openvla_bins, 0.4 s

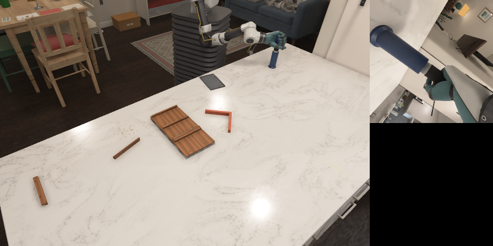R 597 -449 1494, 74 50 -44, 66 -45 60, 0, tips 35 62 104, 20 36 72, 6 36 71, -9 33 67, -24 36 54. Base. Camera 832, -1 -74 -67

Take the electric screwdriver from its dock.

128 128 128 128 128 128 0 128 128 128 128 128 127 128 128 127 128 128 127 129 129 128 128 128 128
